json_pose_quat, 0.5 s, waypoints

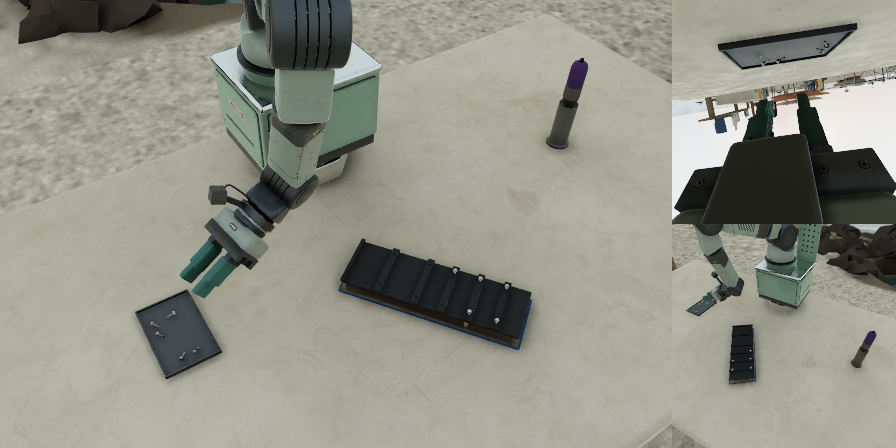R 260 -344 81, 10 -87 -49, 99 11 0, 30. Camera 944 -500 898, -59 36 -72, 53 85 -1
{"arm": {"position": [0.260, -0.344, 0.081], "rotation": [0.377, 0.575, 0.644, -0.335], "gripper": 0.030}}

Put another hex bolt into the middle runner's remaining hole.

{"arm": {"position": [0.239, -0.389, 0.043], "rotation": [0.344, 0.604, 0.641, -0.326]}}
